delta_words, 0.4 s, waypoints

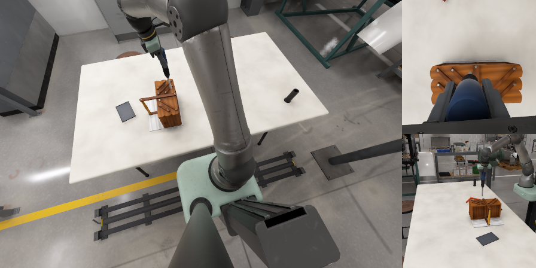R -172 438 561, 23 97 6, 27 -1 -96, 34. Base. Camera 802, 0 91 40, 100 0 0

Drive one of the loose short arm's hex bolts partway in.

R left 50 down 10 near 5 tipaway 0 close 10 B500500500
